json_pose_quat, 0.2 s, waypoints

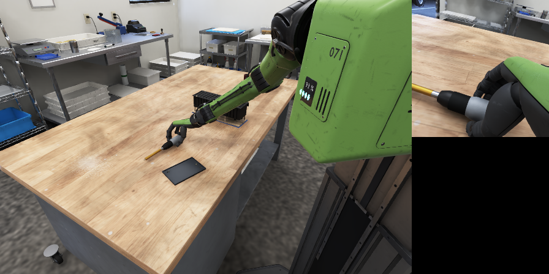R 349 -603 20, 41 15 -90, 66 -72 19, 34, tips 16 21 124, 24 71 125, 6 70 125, -10 40 64. Base. Camera 338 290 606, -13 -83 -54, -99 16 0
{"arm": {"position": [0.349, -0.603, 0.020], "rotation": [0.011, 0.901, 0.371, 0.224], "gripper": 0.034, "thumb": [0.016, 0.021, 0.124], "index": [0.024, 0.071, 0.125], "middle": [0.006, 0.070, 0.125], "ring": [-0.010, 0.040, 0.064]}, "base": [0.000, 0.000, 0.000]}

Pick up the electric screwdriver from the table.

{"arm": {"position": [0.350, -0.603, 0.018], "rotation": [0.012, 0.901, 0.370, 0.226], "gripper": 0.016, "thumb": [0.016, 0.029, 0.123], "index": [0.023, 0.066, 0.124], "middle": [0.006, 0.065, 0.124], "ring": [-0.010, 0.040, 0.061]}}
